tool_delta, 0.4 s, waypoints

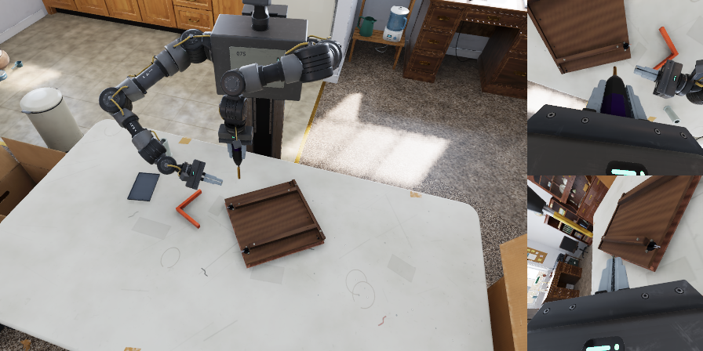R -164 1047 854, 94 33 -11, -30 60 -74, 2. L -84 879 843, 0 100 0, -99 0 11, 33. Base. Camera 1166, 1 76 65, 100 -1 0

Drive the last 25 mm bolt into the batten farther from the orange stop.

R519478561512526430502 L500500498500500500467 B500500500
